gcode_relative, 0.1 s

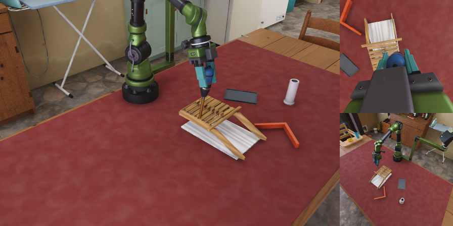R 405 -19 245, 36 -5 -93, 5 -100 7, 40. Camera 985 -755 771, -59 56 -58, 69 73 1

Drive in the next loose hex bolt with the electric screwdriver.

G91 G1 X-4.7 Y0.7 Z0.5 A-0.1 B-1.6 C0.3 S0.3
